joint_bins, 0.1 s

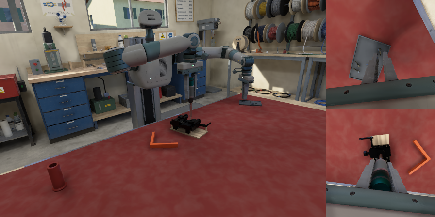R joints 97 28 -83 105 -81 98 -102, 562 -91 205, -1 0 -100, 0 -100 0, 34. L joints 79 81 -87 111 -95 82 -88, 473 519 36, 0 0 -100, -88 48 0, 14. Torso joints 604. Base. Camera 1245 -705 481, -79 51 -35, 57 82 -7

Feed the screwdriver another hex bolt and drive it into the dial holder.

127 128 128 128 127 128 128 0 126 128 127 128 127 126 129 24 128 128 128 128
